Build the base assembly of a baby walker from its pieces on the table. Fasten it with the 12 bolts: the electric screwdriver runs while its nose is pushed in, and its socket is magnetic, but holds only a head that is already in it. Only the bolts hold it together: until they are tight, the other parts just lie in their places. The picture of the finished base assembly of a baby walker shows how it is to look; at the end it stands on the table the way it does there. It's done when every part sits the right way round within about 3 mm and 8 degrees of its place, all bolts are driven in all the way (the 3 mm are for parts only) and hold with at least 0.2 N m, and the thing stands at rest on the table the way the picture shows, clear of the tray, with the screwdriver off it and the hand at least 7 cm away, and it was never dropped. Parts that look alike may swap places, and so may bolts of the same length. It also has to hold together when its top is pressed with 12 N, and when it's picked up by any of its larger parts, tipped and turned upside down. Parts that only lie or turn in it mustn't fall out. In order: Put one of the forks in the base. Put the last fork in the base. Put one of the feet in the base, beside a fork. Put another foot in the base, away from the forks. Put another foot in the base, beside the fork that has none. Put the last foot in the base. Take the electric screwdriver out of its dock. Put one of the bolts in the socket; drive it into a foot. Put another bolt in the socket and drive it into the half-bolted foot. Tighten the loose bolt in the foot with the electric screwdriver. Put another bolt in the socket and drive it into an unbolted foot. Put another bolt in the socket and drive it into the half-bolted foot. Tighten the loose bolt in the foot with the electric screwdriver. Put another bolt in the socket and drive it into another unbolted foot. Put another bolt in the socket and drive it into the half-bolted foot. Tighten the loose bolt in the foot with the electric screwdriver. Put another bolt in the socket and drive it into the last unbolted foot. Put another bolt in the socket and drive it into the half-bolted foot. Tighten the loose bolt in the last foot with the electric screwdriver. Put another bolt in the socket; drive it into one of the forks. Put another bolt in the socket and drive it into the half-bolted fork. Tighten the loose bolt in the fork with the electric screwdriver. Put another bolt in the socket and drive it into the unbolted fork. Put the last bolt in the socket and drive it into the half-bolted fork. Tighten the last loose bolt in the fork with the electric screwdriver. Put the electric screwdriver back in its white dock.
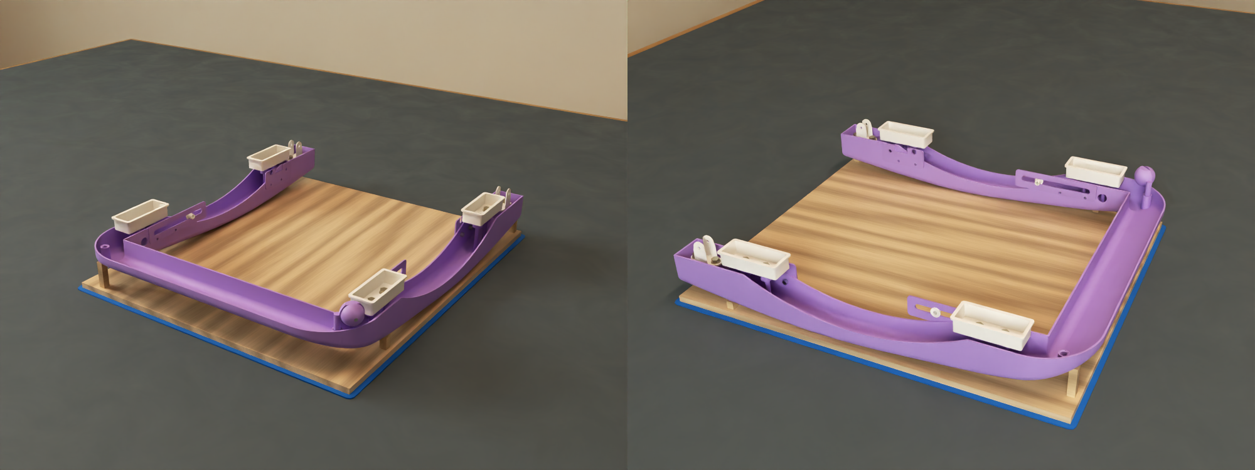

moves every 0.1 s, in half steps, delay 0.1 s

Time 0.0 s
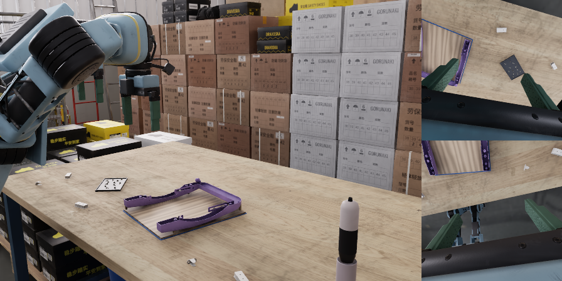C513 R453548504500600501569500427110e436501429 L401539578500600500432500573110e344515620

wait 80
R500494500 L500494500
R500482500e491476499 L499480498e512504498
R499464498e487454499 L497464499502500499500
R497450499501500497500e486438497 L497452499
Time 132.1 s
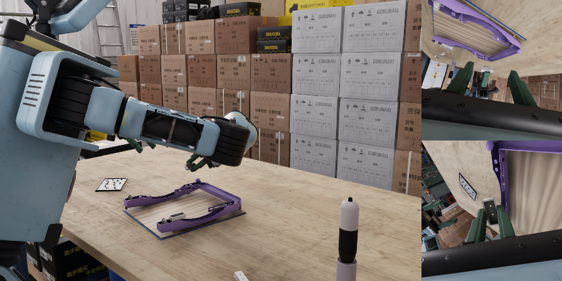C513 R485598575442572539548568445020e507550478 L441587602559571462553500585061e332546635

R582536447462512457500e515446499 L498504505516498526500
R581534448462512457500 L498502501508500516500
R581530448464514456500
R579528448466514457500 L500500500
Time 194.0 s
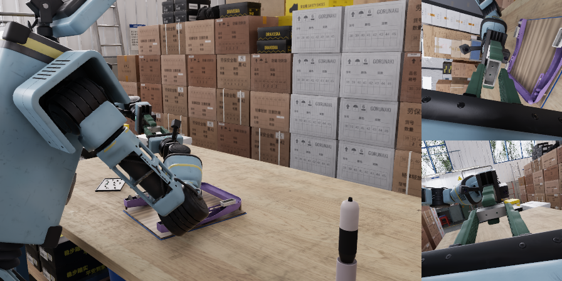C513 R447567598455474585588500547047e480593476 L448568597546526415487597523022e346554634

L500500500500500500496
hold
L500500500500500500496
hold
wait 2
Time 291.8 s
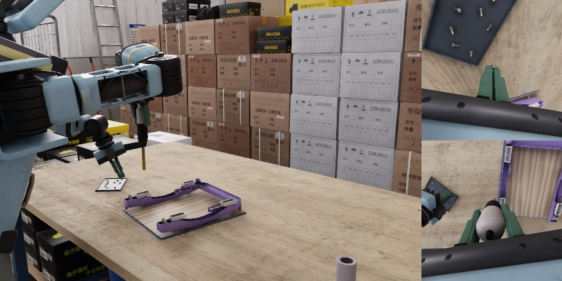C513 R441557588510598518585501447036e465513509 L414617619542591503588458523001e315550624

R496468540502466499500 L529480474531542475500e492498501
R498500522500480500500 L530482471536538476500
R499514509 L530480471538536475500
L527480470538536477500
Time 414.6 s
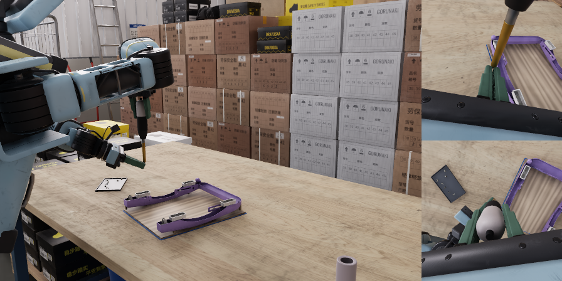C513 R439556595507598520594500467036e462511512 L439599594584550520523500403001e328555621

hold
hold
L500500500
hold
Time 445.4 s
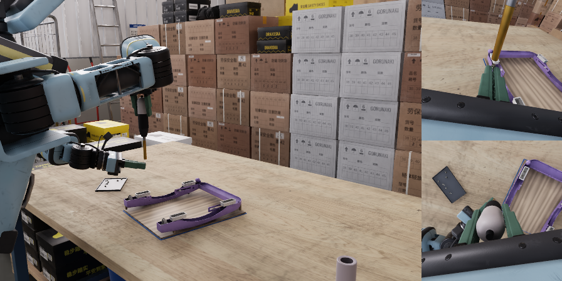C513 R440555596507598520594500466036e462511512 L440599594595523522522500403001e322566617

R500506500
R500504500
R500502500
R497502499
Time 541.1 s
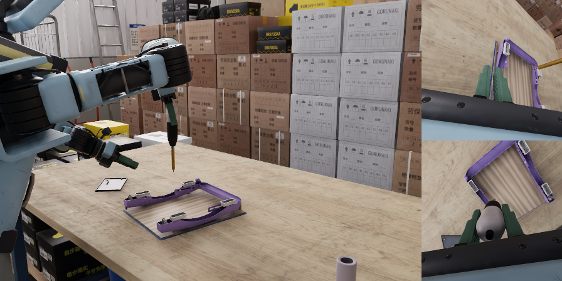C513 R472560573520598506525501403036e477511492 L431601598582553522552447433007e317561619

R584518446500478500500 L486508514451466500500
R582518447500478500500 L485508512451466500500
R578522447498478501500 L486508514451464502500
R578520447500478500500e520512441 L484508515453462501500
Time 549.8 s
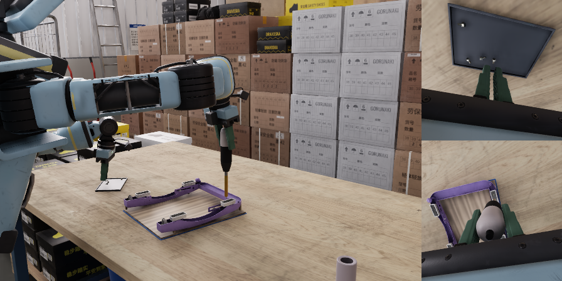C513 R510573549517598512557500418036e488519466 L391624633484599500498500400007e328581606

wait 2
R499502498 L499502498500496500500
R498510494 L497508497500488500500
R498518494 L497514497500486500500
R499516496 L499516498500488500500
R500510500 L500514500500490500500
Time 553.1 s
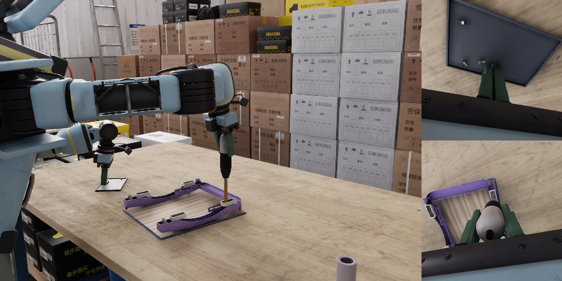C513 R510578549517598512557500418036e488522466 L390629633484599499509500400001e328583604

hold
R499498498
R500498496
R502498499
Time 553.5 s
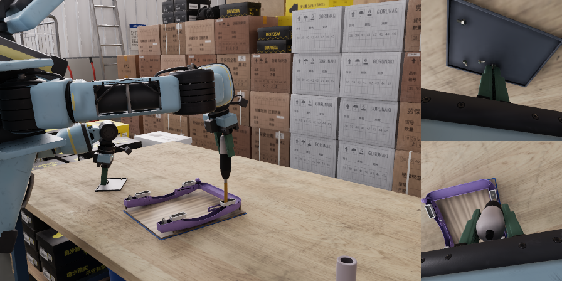C513 R510579549517598513557500418036e488522465 L390629633484599499509500400001e328583604

R504498505
R501500504
R498500501
hold
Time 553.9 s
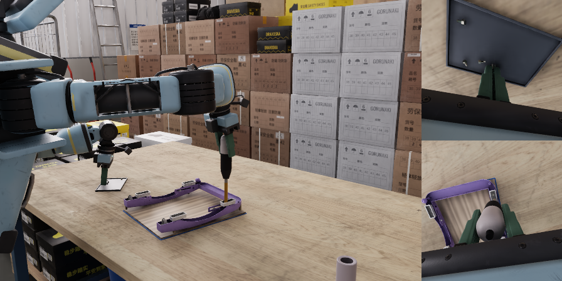C513 R510579549517598512557500418036e488522466 L390629633484599499509500400001e328583604

hold
hold
hold
hold
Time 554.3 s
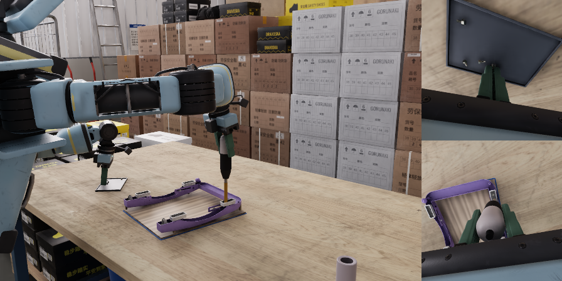C513 R510579549517598512557500418036e488522466 L390629633484599499509500400001e328583604

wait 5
R500502500
R500504500
R500506500
R500508500
R499510498
hold
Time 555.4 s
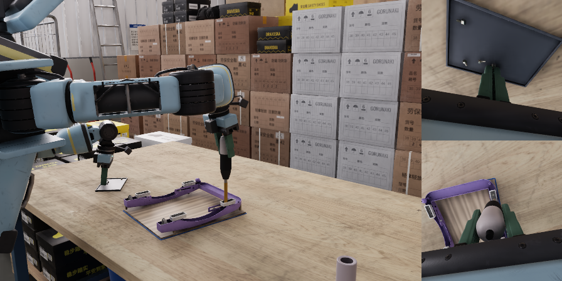C513 R510579549517598512557500418036e488523466 L390629633484599499509500400001e328583604

hold
R500508500
hold
hold
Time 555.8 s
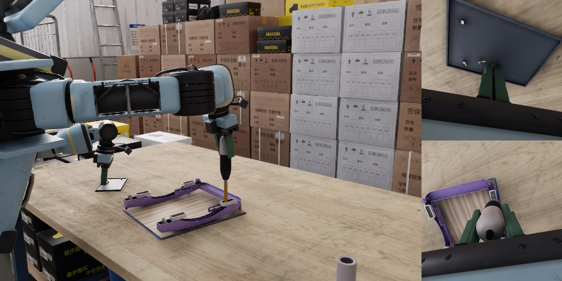C513 R510579549517598513557500418036e488523466 L390629633484599499509500400001e328583604

hold
R500502500
R500498500
R500498500
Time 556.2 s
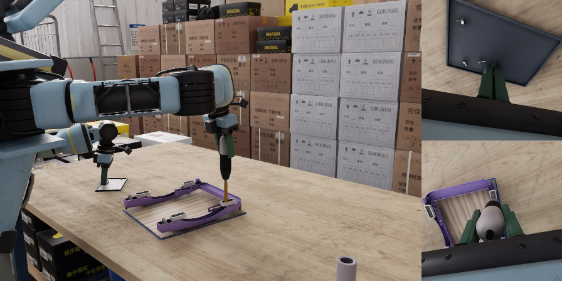C513 R510579549517598512557500418036e488523466 L390629633484599499509500400001e328583604

R500498500
hold
hold
hold
hold
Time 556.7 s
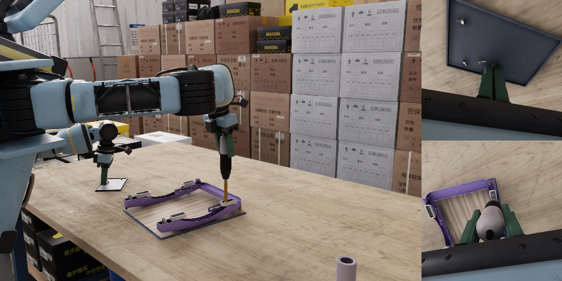C513 R510579549517598512557500418036e488523466 L390629633484599499509500400001e328583604

hold
hold
hold
hold
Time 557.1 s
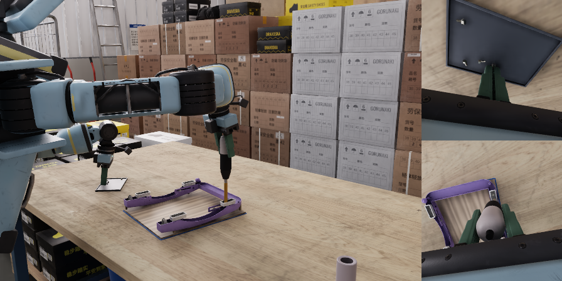C513 R510579549517598512557500418036e488523466 L390629633484599499509500400001e328583604

hold
hold
hold
hold
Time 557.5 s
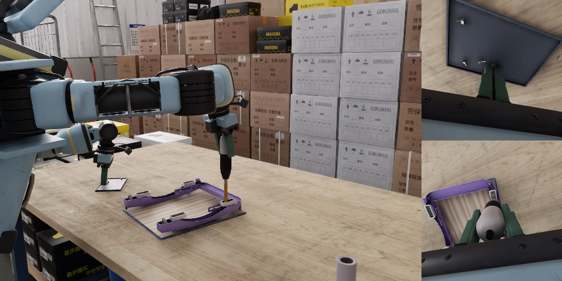C513 R510579549517598512557500418036e488523466 L390629633484599499509500400001e328583604

hold
hold
hold
hold
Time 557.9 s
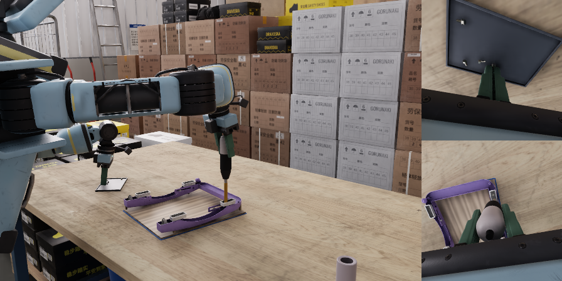C513 R510579549517598512557500418036e488523466 L390629633484599499509500400001e328583604

hold
hold
hold
hold
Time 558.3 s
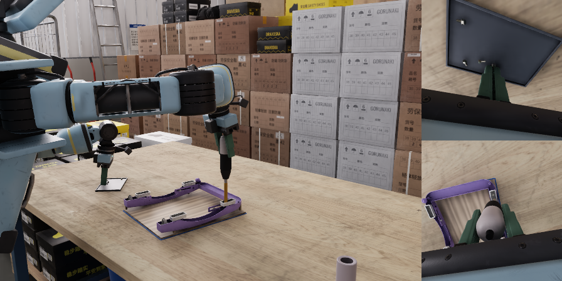C513 R510579549517598512557500418036e488523466 L390629633484599499509500400001e328583604

hold
hold
hold
hold
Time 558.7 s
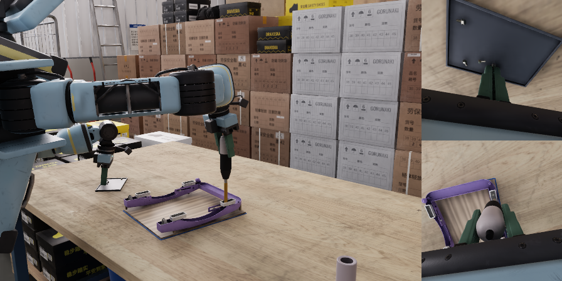C513 R510579549517598512557500418036e488523466 L390629633484599499509500400001e328583604

R500500500 L500492500500504500500
R500502500 L502474499499508498500
R500504500 L506464498499516496500
R500508500 L509472495500526494500
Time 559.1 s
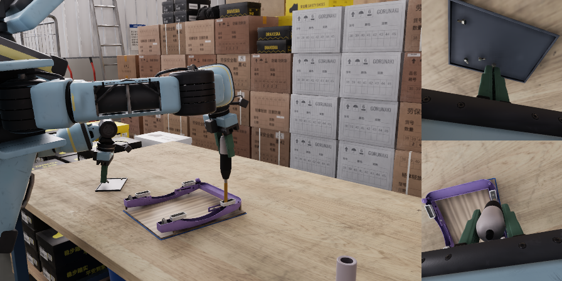C513 R510579549517598512557500418036e488523466 L391624633486599500502500400001e328582605

R500510500 L512486493500534494500
R500510500 L510494494500538494500e489490511
L510494494502538493500
R502508499 L510496492501536491500
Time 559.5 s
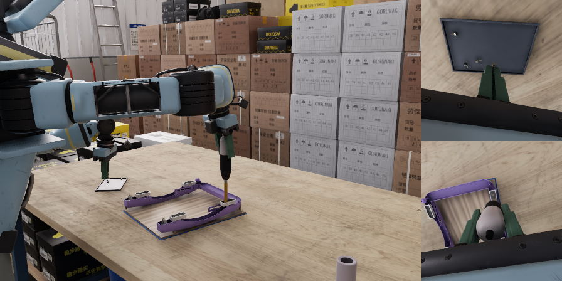C513 R510580549517598512557500418036e488523466 L393622631491600504475501403001e325580607

L512498491499536492500
R499510498 L512496493499536492500
L512496493502536493500
L510496492502538493500
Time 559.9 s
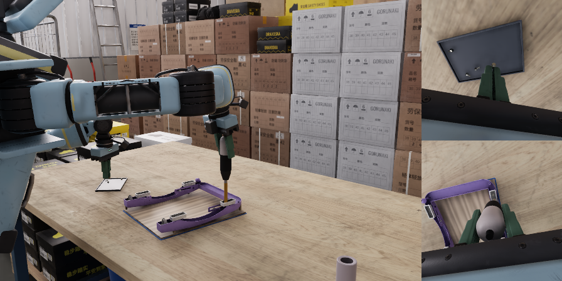C513 R510580549517598512557500418036e488523466 L396621629498600506450504413001e323580607

L512496491502538493500
R500508500 L512496491502536493500
L512496491502536495500
L510496494504536494500
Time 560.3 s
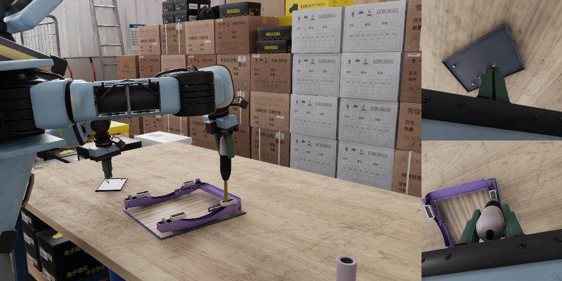C513 R510580549517598512557500418036e488523466 L398620628504600507431508428001e321579608

L510496494504536494500e486488509
R500510500 L510496492504536494500
L512496493506536493500
L512496493506536493500
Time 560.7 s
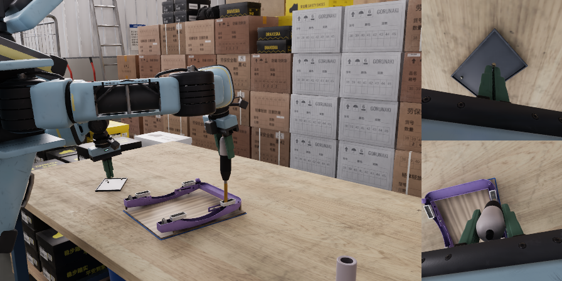C513 R510580549517598512557500418036e488523466 L400619626512599509413514454001e318577610

L512496491506538493500
L511496489507538495500
L512498491509536495500
L512496493509534495500
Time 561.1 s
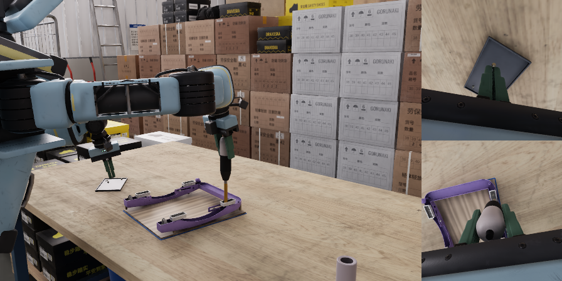C513 R510580549517598512557500418036e488523466 L403618624519598510404520481001e316576610

L512496491509536495500
L512496491510536494500
R500510500 L510496492510536494500
L510496494511536496500
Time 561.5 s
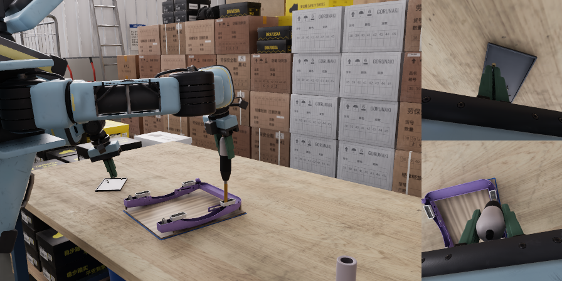C513 R510580549517598512557500418036e488523466 L405617622526596512404525509001e314575611

L512496493511534496500
L512496493511534496500
R500506500 L510496492513534495500
R500498500 L510496492513536495500
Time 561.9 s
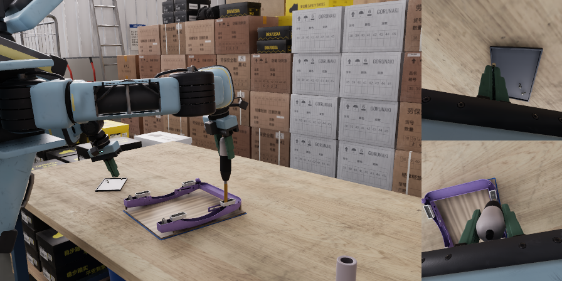C513 R510580549517598512557500418036e488523466 L407616620532594513410526536001e313573612

R500496500 L510496492514536497500e493488509
R500498500e500492500 L512496491514534497500
L512496491516534496500
L510494492516534496500
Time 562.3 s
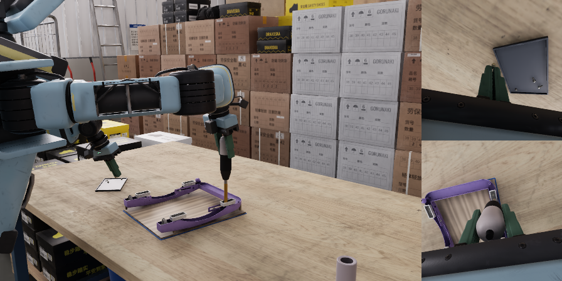C513 R510580549517598512557500418036e488522466 L410616619538591514424522561001e312571613

L510494492516532496500
L510496492516532496500
L510498492518534495500
L512496491518534495500
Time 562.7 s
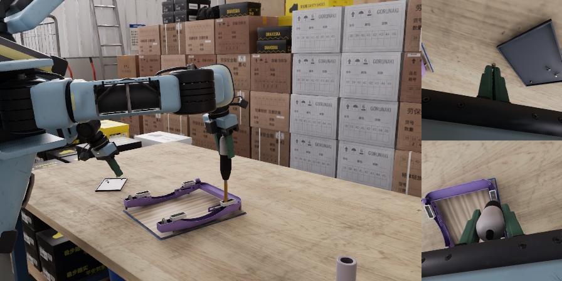C513 R510580549517598512557500418036e488522466 L412614617544588515443515580001e311570614

L512496491518532497500
L510496492520532497500
L510494492520532497500
L510494492520530497500
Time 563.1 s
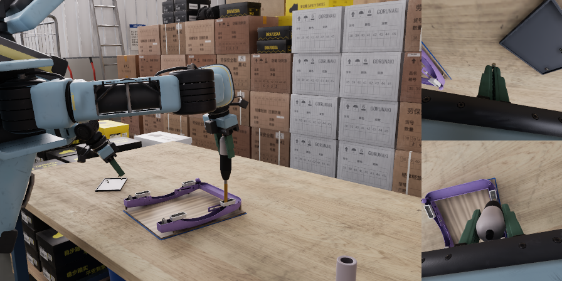C513 R510580549517598512557500418036e488522466 L414613615550585516464503593001e310569615

L510494492520530497500
L511496489520532497500
L512496491521530498500
L510496492523530498500
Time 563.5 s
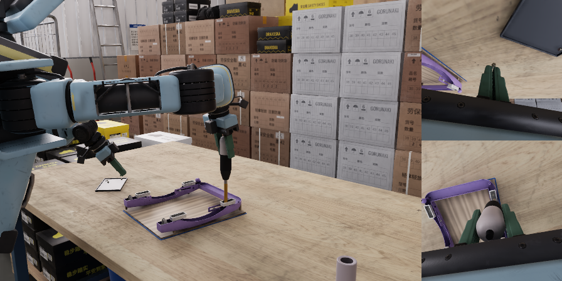C513 R510580549517598512557500418036e488522466 L417612613555581517487488598001e310568615

L509496490523530498500
L510494492523528498500e500488506
L510494494523528498500
L510496494525528497500
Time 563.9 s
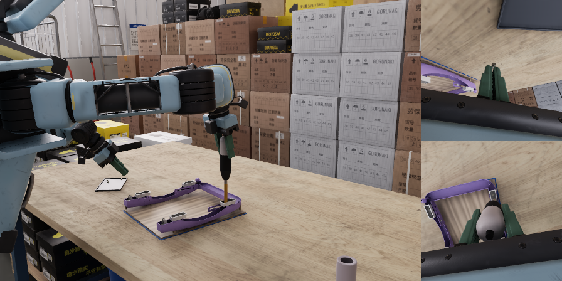C513 R510580549517598512557500418036e488522466 L419611612561577518508471595001e310566616

L510496492525528497500
L509496490525528497500
L509494490525528499500
L509494490527528498500
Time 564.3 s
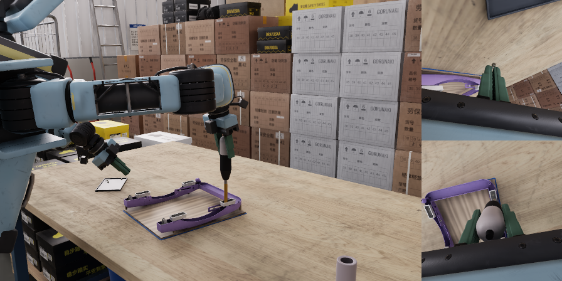C513 R510580549517598512557500418036e488522466 L421610610566573519527453584001e310565617

L510494492527526498500
L510494492527526498500
L512494491527526498500
L510496492527524498500
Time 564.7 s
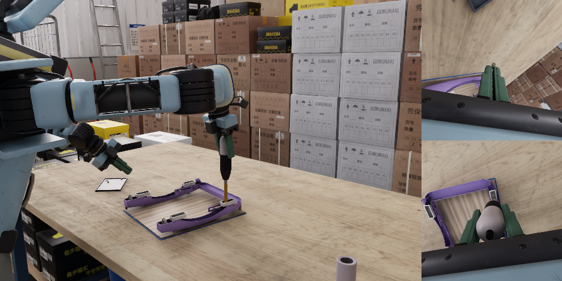C513 R510580549517598512557500418036e488522466 L423609608571568520542437566001e311564617

L509496490527524498500
L509494490527524498500
L508494493530524499500
L508494493530524499500
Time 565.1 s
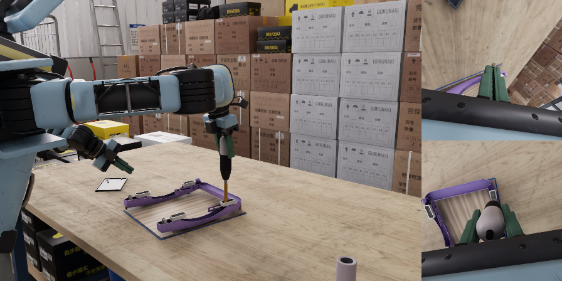C513 R510580549517598512557500418036e488522466 L425608606575563521551425542001e311563618

L509496490530522499500
L509494490530522499500
L510494492530522499500
L510494492529522497500
